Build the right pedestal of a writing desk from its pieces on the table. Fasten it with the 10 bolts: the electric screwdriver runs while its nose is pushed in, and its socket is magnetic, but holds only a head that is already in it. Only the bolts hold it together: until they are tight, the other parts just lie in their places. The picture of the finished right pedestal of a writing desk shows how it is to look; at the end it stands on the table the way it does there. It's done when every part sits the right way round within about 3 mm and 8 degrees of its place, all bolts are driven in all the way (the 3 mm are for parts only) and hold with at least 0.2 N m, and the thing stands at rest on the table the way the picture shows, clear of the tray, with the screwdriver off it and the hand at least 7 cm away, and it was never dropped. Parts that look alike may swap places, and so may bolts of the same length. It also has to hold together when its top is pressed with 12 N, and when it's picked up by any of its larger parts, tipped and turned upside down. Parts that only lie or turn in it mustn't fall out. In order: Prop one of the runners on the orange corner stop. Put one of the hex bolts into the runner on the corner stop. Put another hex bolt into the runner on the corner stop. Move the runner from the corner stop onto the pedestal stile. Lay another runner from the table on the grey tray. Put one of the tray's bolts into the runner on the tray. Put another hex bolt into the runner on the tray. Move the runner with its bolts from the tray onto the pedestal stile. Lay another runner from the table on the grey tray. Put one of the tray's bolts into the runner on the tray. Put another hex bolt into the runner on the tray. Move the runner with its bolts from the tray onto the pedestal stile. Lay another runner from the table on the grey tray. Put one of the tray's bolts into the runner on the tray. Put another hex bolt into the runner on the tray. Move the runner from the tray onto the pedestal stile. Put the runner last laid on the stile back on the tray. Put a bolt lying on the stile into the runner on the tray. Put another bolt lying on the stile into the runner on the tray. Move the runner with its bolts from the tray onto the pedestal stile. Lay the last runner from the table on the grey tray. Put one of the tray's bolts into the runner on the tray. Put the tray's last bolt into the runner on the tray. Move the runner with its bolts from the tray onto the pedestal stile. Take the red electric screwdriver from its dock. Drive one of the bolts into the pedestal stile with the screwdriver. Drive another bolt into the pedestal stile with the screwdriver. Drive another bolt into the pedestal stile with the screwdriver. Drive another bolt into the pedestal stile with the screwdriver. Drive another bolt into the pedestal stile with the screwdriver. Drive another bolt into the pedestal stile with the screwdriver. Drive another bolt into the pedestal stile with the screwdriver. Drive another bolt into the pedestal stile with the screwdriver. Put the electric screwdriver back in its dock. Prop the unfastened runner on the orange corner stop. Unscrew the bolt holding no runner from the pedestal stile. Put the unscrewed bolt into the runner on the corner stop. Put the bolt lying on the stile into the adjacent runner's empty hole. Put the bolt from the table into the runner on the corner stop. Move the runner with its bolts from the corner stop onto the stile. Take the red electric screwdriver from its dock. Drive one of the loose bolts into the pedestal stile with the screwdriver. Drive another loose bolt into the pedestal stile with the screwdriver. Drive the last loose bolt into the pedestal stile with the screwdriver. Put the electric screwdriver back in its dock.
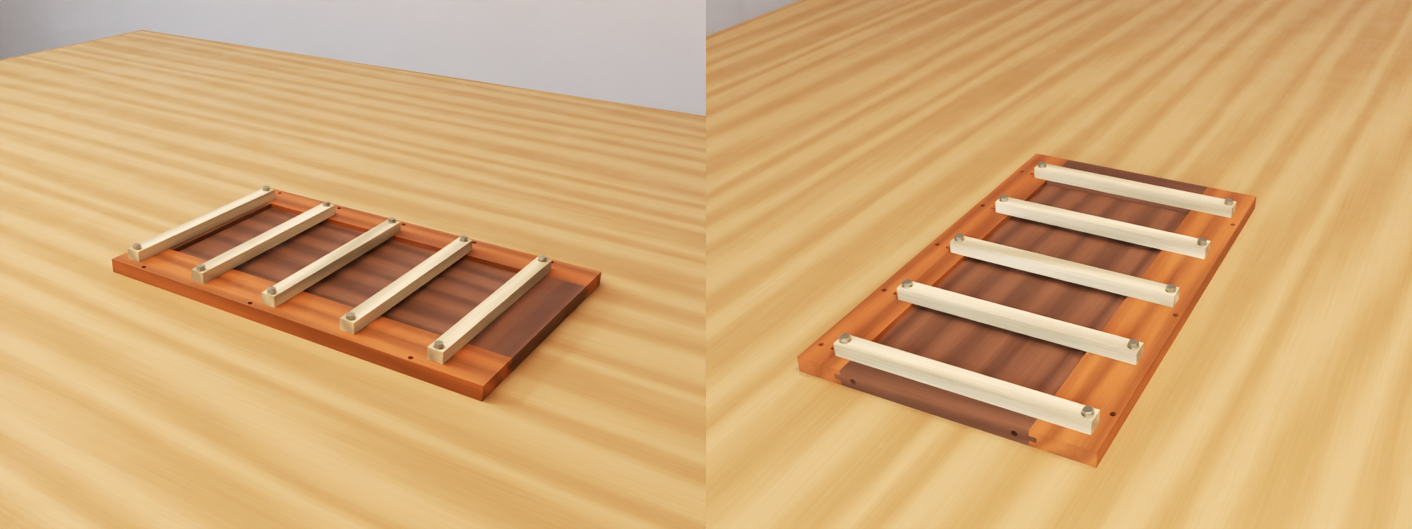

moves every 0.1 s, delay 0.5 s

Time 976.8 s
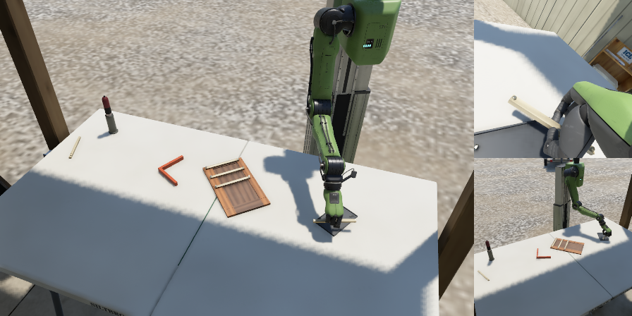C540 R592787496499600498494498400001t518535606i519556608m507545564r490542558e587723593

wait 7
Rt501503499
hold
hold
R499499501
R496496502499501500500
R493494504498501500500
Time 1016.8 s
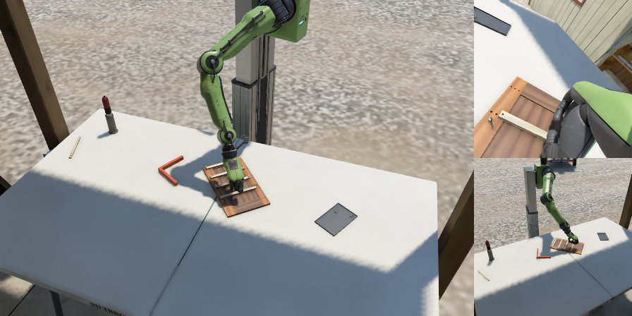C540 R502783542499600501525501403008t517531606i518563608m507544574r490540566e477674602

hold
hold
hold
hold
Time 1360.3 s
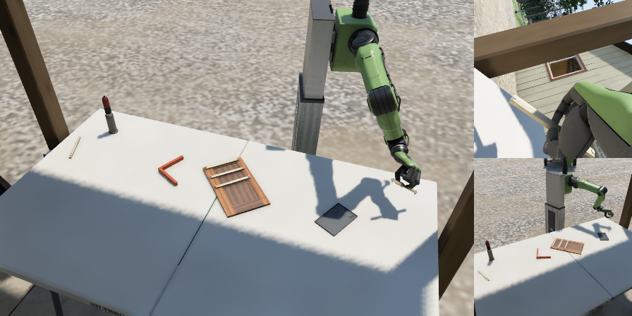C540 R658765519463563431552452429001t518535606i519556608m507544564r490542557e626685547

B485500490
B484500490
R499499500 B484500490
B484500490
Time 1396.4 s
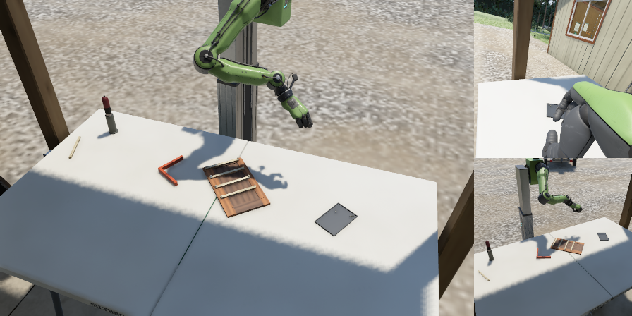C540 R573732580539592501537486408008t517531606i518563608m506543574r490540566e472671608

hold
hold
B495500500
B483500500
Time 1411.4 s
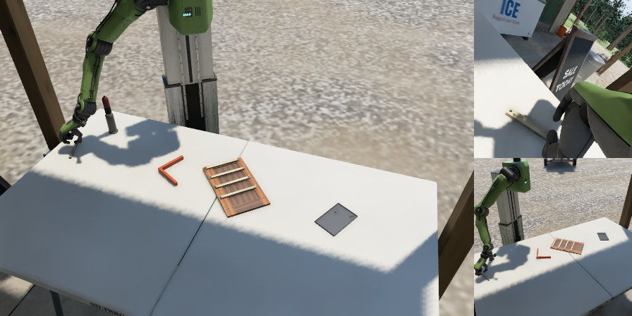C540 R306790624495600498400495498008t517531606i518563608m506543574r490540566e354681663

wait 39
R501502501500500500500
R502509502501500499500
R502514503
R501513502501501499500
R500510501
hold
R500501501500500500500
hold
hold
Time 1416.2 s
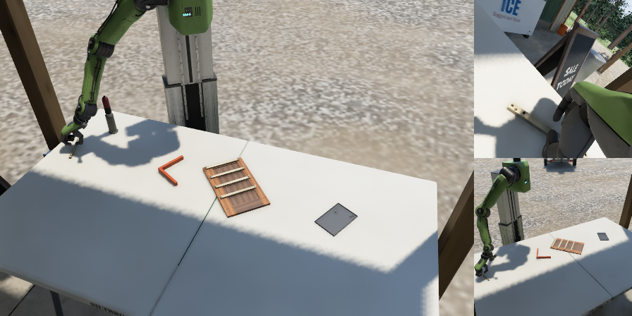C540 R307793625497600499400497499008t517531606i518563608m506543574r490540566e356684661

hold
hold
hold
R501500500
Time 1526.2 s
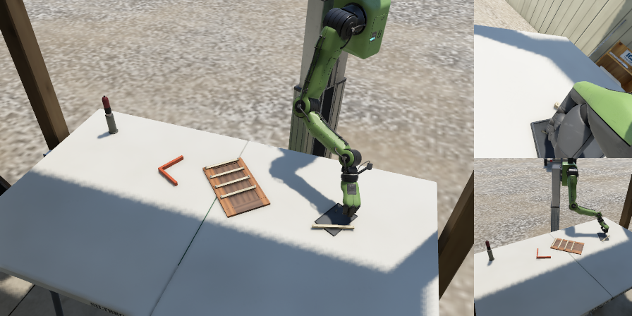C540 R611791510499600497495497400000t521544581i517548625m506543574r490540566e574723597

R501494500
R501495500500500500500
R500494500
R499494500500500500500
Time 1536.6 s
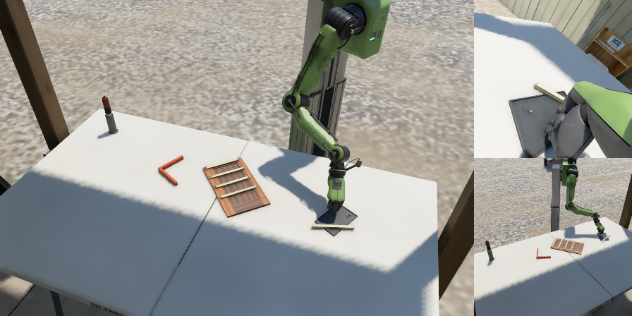C540 R599791516500600498481498402000t521544581i517547624m506543574r490540566e564720600

R500500496500500500500
R500500496
R500500496i500501500
R500500495500500500500
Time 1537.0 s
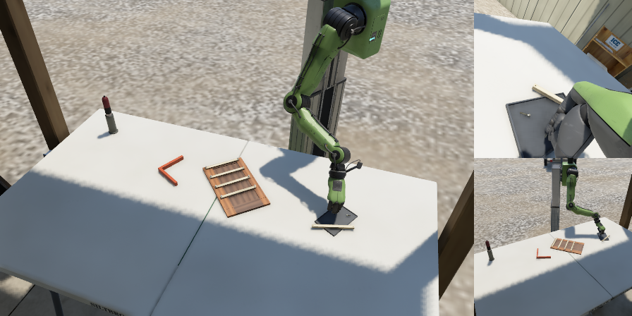C540 R599791514499600498480498402000t521544581i517547624m506543574r490540566e565720599

R500500496
R499500497500501500500i500499500
R499499497i500498500
R500499496i500499500
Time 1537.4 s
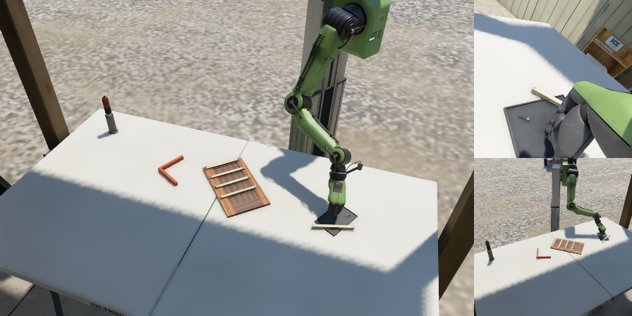C540 R599791513499600497480497402000t521544581i517547624m506543574r490540566e566720598

R500500495i500501500
R500500496
R499500496500500500500
R499499496
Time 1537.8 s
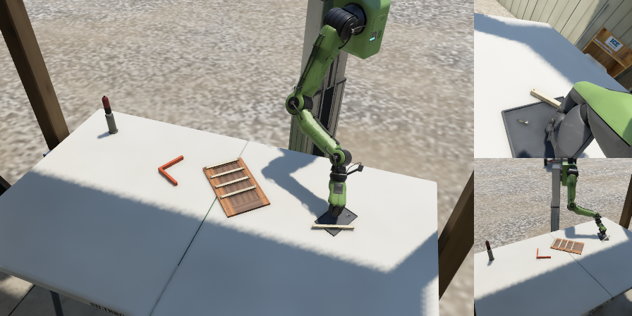C540 R598791511499600497479497402000t521544581i517548624m506543574r490540566e567720597

R500499496i500502501
R500500496500500500500
R500500496
R500498498500501500500
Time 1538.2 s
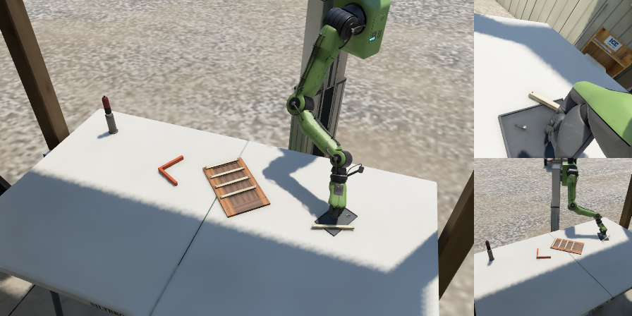C540 R598791509499600497479497402000t521544581i518546624m506543574r490540566e568720596

R500495500
R499494501
R499494502
R500494501500500500500
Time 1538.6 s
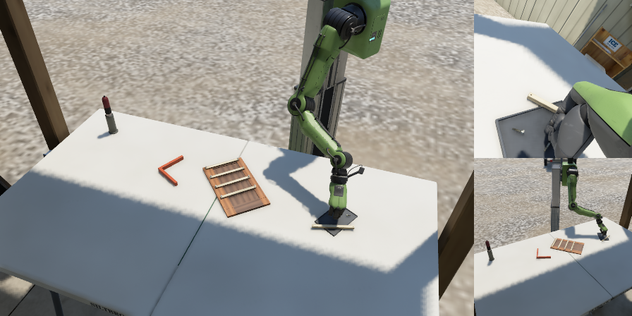C540 R598791508498600497479496402000t521544581i518547624m506543574r490540566e568720595

R500494500500501500500
R501494499
R500494499500500500500
R500494500499500501500
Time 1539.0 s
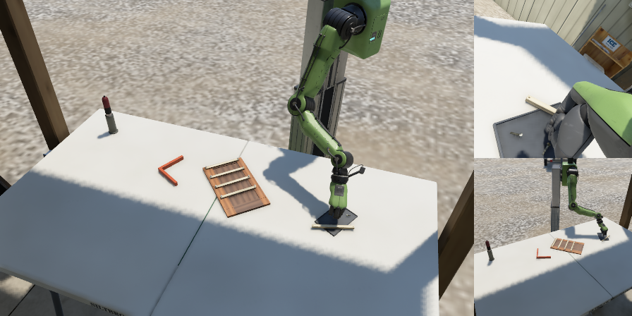C540 R598789507498600496478496403000t521544581i518548625m506543574r490540566e567719595

R500494500
R500494500
R500494500500501500500
R500494500500501500500
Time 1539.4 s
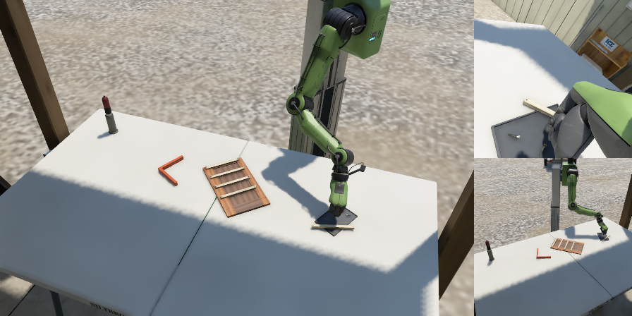C540 R598787507498600496477495403000t521544581i518548625m506543574r490540566e566719594

R500494499
R500494500500501500500
R500494500500501500500
R501494500
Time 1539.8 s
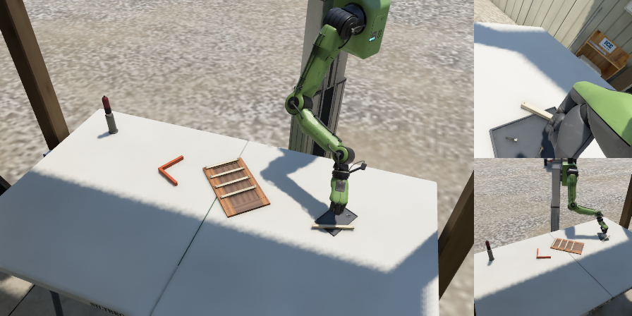C540 R598784507497600495477495403000t521544581i518548625m506543574r490540566e565718594

R501494500
R500496500500500500500
R500499500500500500500
R500500500
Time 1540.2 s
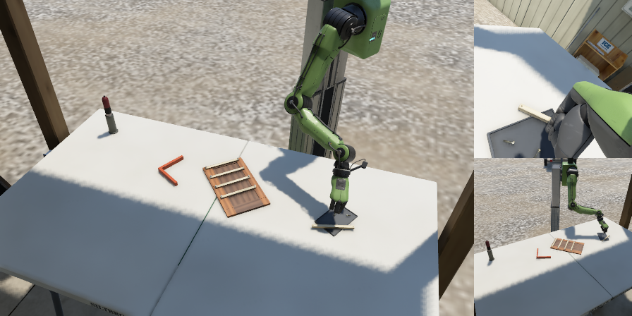C540 R598782507497600495475494403000t521544581i518548625m506543574r490540566e564717594

hold
hold
hold
hold
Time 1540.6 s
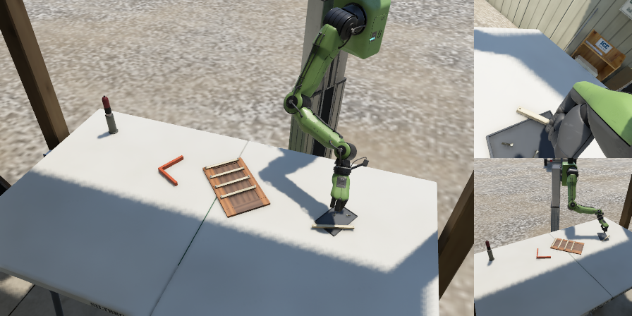C540 R598780507496600494475493403000t521544581i518548625m506543574r490540566e564717594

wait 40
Rt500500507i498509502
Rt498491529i497527504
Rt494467542i497540503
Rt495449534i499548498
Rt497456515
Rt500474500
Rt500489498i500507498
hold
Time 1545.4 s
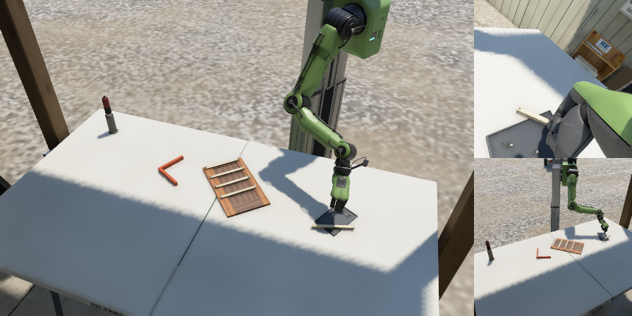C540 R598780507496600494475493403006t518536610i515570629m506543574r490540566e564717594

hold
hold
R500496500
R500490500e500490500
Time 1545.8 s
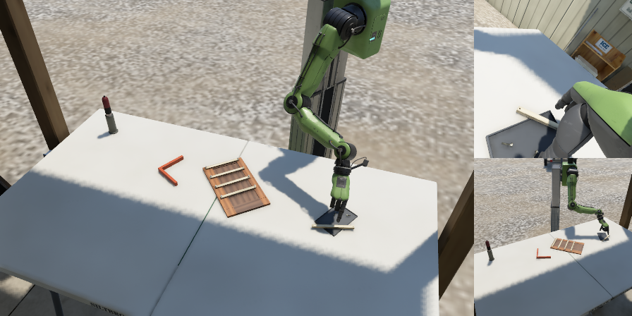C540 R598780507496600494475493403069t516490624i515604624m506544574r490540566e564717594

R500484500e501483500
R500484500e501482500
R500490500
hold
hold
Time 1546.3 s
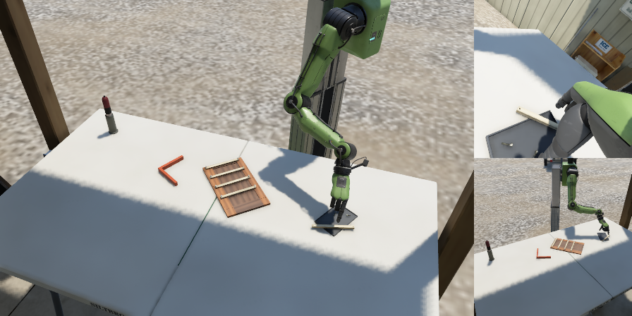C540 R598779507496600494475493403072t515488623i515605624m506544574r490540566e564717594

hold
hold
hold
hold
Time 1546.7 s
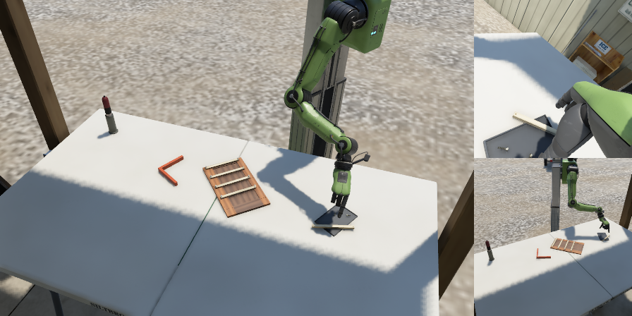C540 R598773507496600494475493403072t515488623i515605624m506544574r490540566e564711594

Rt500509502i500494502
Rt500516502i500488502
Ri500488501
Ri500490497
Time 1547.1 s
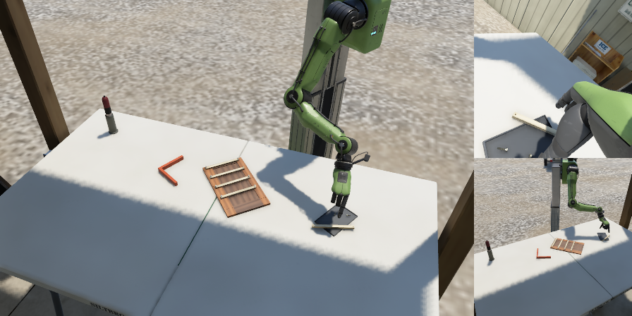C540 R598773507496600494475493403072t515488623i515605624m506544574r490540566e564711594

Ri500491491
Rt500500497i501488482
Rt500504493i501490485
Rt500509486i501491492
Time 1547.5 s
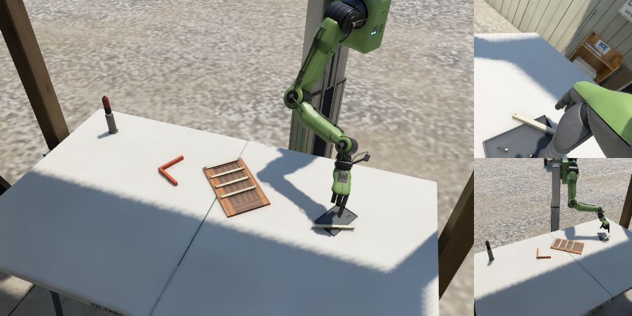C540 R598773507496600494475493403057t515498625i515595626m506544574r490540566e564711594

Rt500510484i501490498
Rt500510488i501488500
Rt501510494i502488500
Rt501510498i500495500
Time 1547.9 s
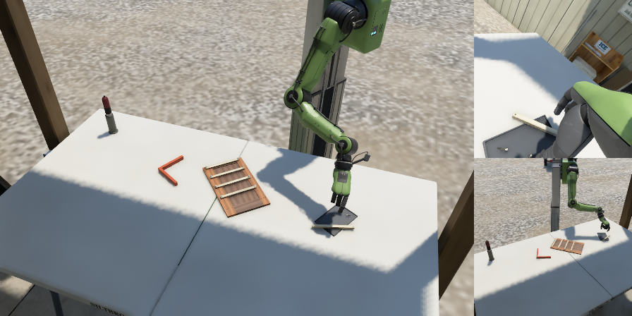C540 R598773507496600494475493403042t516505624i516579612m506544574r490540566e564711594

Rt502510500i501495500
Rt501508500i500496500
Rt500508500
Rt500502499i500498499
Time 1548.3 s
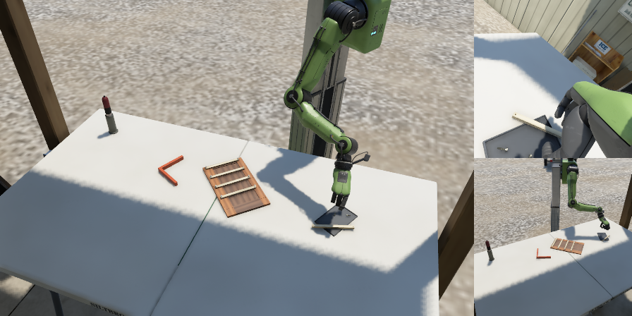C540 R598773507496600494475493403023t516518608i517567608m506543574r490540566e564711594

Rt500501498i501494497m500500499r500500499
Rt501506496i502490495m500500497r500500497
Rt502512494i503487493m500500497
Rt501511495i501492495m500500497r500500497
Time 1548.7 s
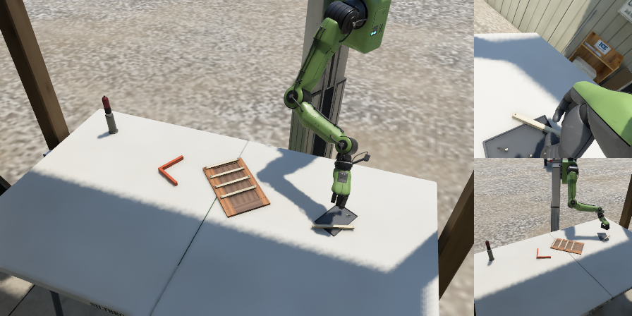C540 R598773507496600494475493403008t518530607i518560608m506543574r490540566e564711594

Rt499497503i498509504m500500502r500500502
Rr500500503
Rt499496503
Rm500500502
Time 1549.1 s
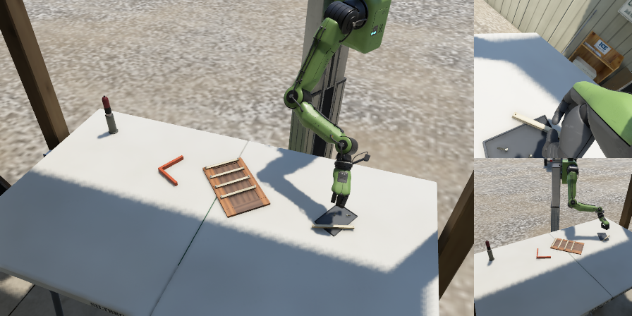C540 R598773507496600494475493403000t518535604i519552605m506543572r490540564e564711594

hold
hold
R501502501
R503508502500499498500
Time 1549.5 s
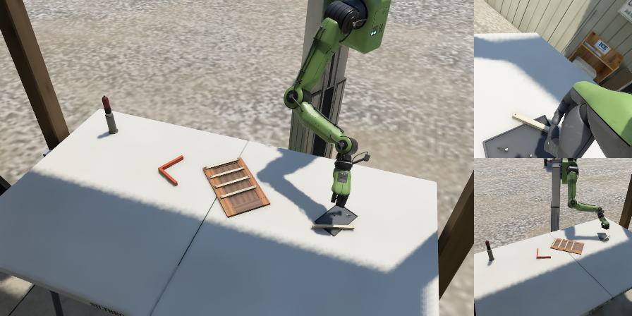C540 R598773507496600494475493403000t518536605i518558607m506543573r490540565e564711594

R507515504499498495500
R510521507499498493500
R511524508499498492500
R510525509499498492500
R509523508499498493500
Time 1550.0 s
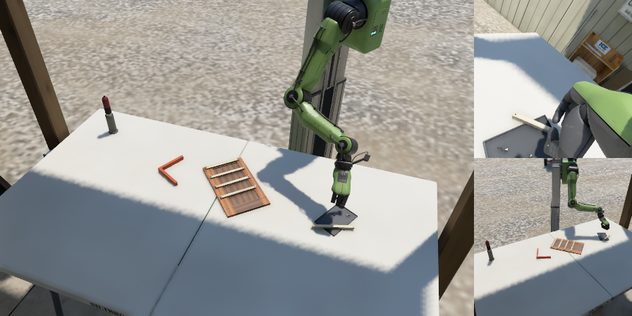C540 R598774507497600494475494403002t517535606i518559607m506543575r490540566e564711594

R507517506499499494500
R505510504
R502504503
R501501501
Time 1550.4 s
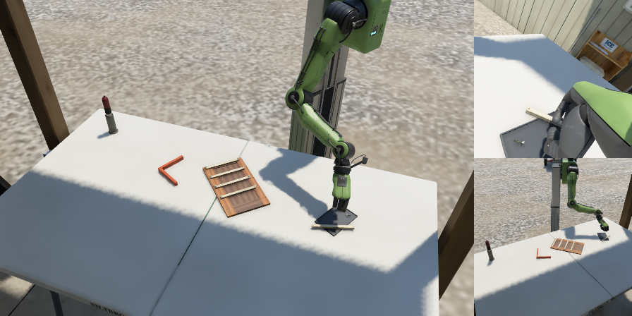C540 R603783510507599493478495403002t517535606i518559607m506543575r490540566e567714598

R500500500500500500500
R500500500
hold
hold
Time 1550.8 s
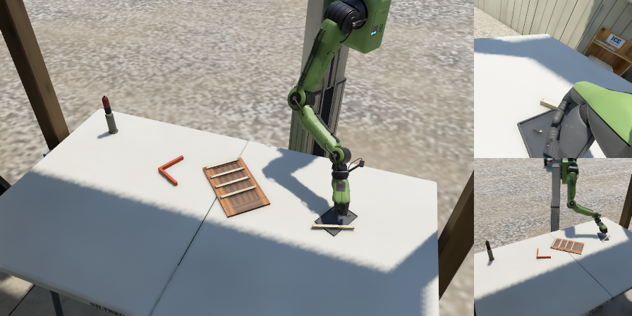C540 R606790512514599492479495402002t517535606i518559607m506543575r490540566e569716600

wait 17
R503503499
R508506498501499500500
R511508498502499500500
R510509498
R506509499
R502507501501500500500
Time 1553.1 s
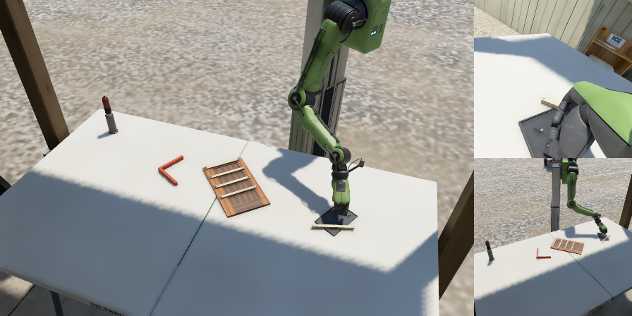C540 R606790512514599492479496402002t517535606i518559607m506543575r490540566e569716600

R500504501
R500501500
hold
hold
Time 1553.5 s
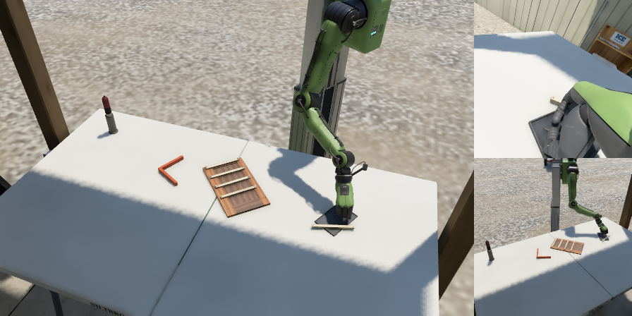C540 R610794511515599495480498402002t517535606i518559607m506543575r490540566e575718598

hold
hold
R500500500
hold
R500501500
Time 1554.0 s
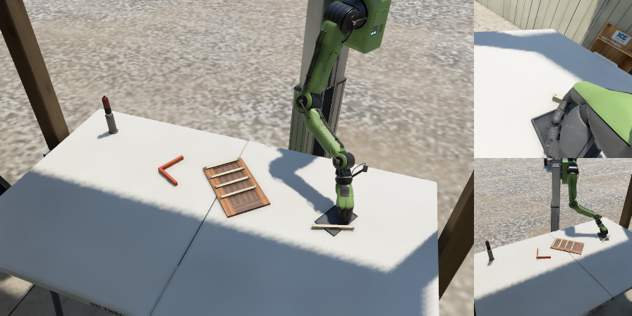C540 R610795511514599495480498402002t517535606i518559607m506543575r490540566e575718598

hold
R500501500
R501501500
R500501500
R500501500
hold
R500501500
hold
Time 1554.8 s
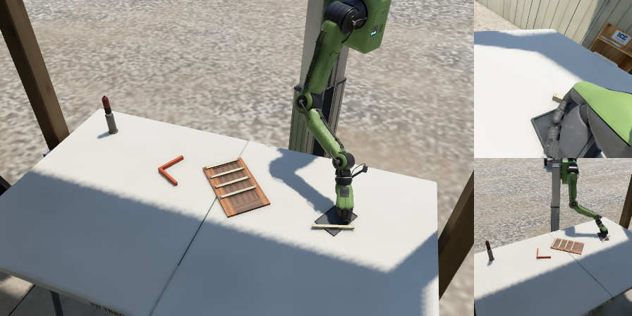C540 R610796511515599495480498402002t517535606i518559607m506543575r490540566e576718598

R500502500
hold
R500500500
R500500500500500500500i500500501
Rt500500501
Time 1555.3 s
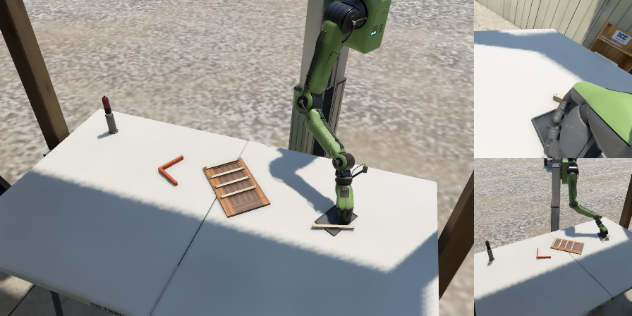C540 R610796511515599495480498402002t517535606i518559607m506543575r490540566e576718598

hold
hold
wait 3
Rt501499500
hold
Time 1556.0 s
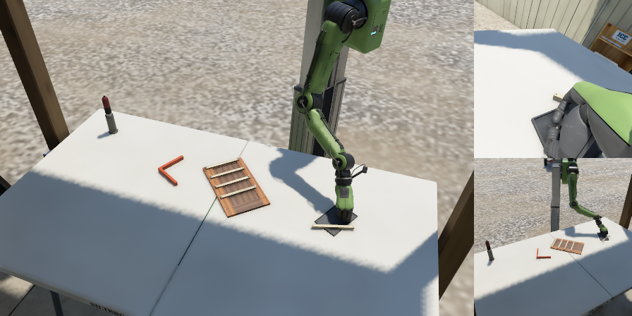C540 R610796511515599495480498402002t518535606i518559608m506543575r490540566e576718598

hold
R501500501
hold
Rt499500500
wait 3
Rt500505500i500495500
hold
Ri500495500
Ri501495500
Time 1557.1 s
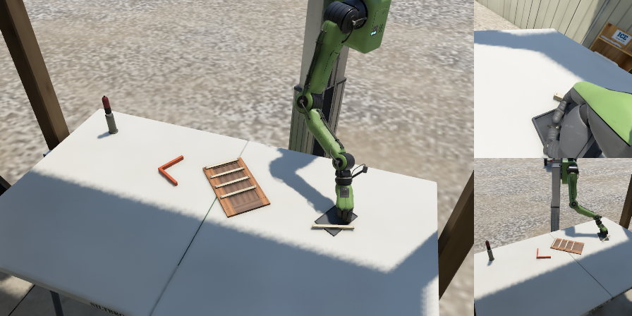C540 R610796511515599495480498402002t517534606i518559608m506543575r490540566e576718598

Rt500501500
Rt500503500
Rt500501499i500499499m500500499
Ri500498498m500500497r500500498
Rt500502498i500497498r500500497
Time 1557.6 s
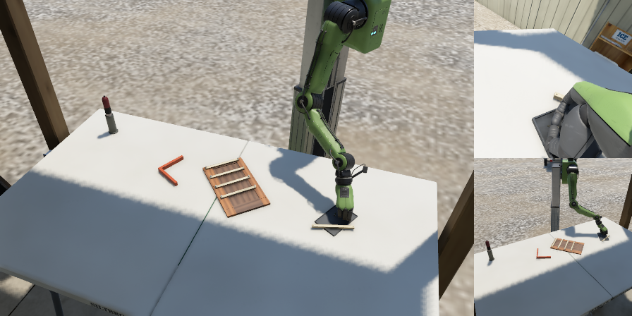C540 R610796511515599495480498402000t517539606i519554608m506543574r490540566e576718598

Rt501503499m500500497
Rm500500497r500500497
Rr500501498
Rm500500498r500501498
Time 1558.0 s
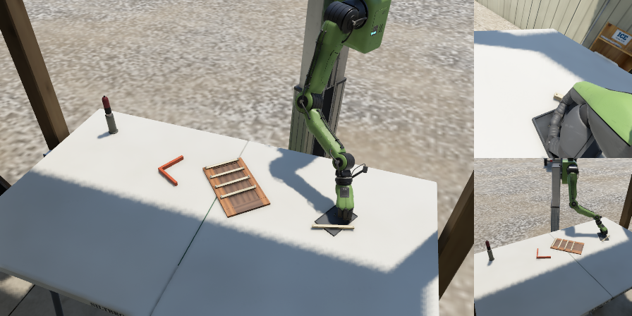C540 R610796511515599495480498402000t517539607i519552608m506543574r490540566e576718598

hold
R500499500
R500493500
R500488500499500500500
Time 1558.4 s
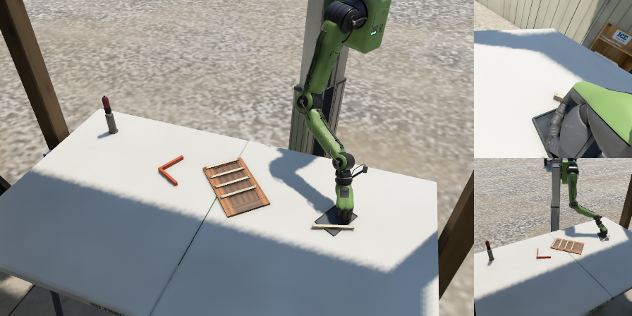C540 R610796511515599495480498402000t517539606i519552608m506543570r490540562e576718598

R500487500499500500500
R500490500
hold
R500499500500500500500
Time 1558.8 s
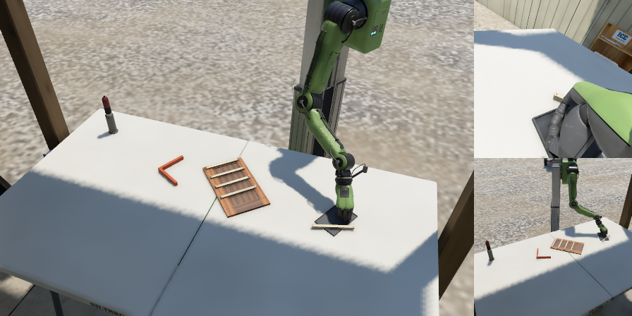C540 R610795511514599495480498402000t518540606i519552608m507543569r490541561e575718598

hold
hold
hold
hold
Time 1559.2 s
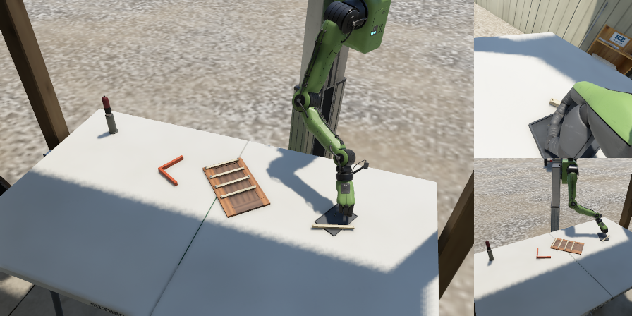C540 R610791511514599494480497402000t518540606i519552608m507543569r490541561e573717599

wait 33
Rt500502499
hold
hold
hold
hold
hold
hold
hold
hold
hold
hold
hold
hold
hold
hold
hold
hold
hold
hold
hold
hold
hold
hold
hold
hold
hold
hold
hold
hold
R502499499500499501500
R504497497498496501500
R507495495497493502500
R510493493495489503500
R514491491494487504500
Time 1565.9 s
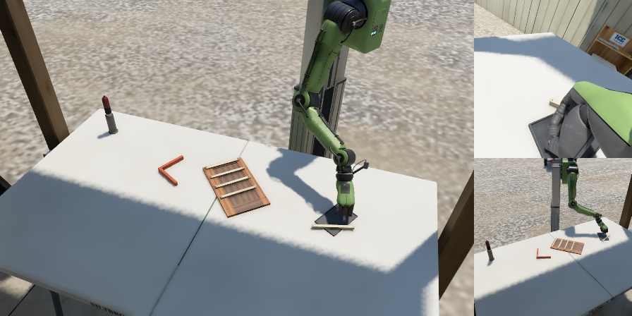C540 R610791511514599494480497402000t518540606i519552608m507543569r490541561e573717599

R515490490493486505500
R516488489492485505500
R516488489492485505500
R516489490491486505500
